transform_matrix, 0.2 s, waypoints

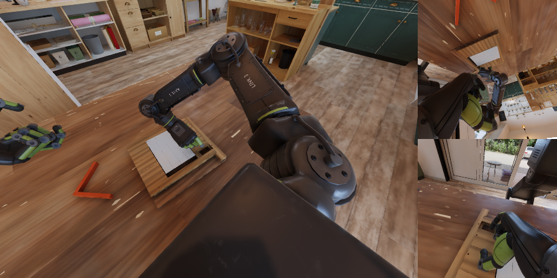R 370 -280 54, -4 -47 -88, -99 12 -1, 32, tips 15 14 109, 16 78 109, 6 44 70, -10 41 63, -22 40 57. L 471 33 328, 13 -96 23, 22 26 94, 31, tips 16 -15 108, 16 -79 109, 6 -44 74, -10 -40 66, -21 -39 59. Base. Head -45 52. Camera 76 -53 527, 44 -44 -79, -71 -71 0
right matrix: -0.109 -0.993 -0.043 0.370 -0.875 0.116 -0.470 -0.280 0.472 -0.013 -0.881 0.054; gripper: 0.032; thumb: 0.015 0.014 0.109; index: 0.016 0.078 0.109; middle: 0.006 0.044 0.070; ring: -0.010 0.041 0.063; little: -0.022 0.040 0.057
left matrix: 0.967 0.219 0.126 0.471 0.067 0.258 -0.964 0.033 -0.244 0.941 0.235 0.328; gripper: 0.031; thumb: 0.016 -0.015 0.108; index: 0.016 -0.079 0.109; middle: 0.006 -0.044 0.074; ring: -0.010 -0.040 0.066; little: -0.021 -0.039 0.059
base: 0.000 0.000 0.000
head: -0.785 0.903

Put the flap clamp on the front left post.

right matrix: -0.109 -0.993 -0.045 0.369 -0.874 0.117 -0.471 -0.280 0.473 -0.012 -0.881 0.068; gripper: 0.031; index: 0.016 0.079 0.109; middle: 0.006 0.044 0.073; ring: -0.010 0.041 0.065; little: -0.022 0.040 0.059
left matrix: 0.967 0.220 0.126 0.471 0.067 0.259 -0.963 0.033 -0.244 0.940 0.236 0.328; thumb: 0.016 -0.016 0.108; index: 0.015 -0.079 0.109; ring: -0.010 -0.040 0.065; little: -0.021 -0.039 0.058
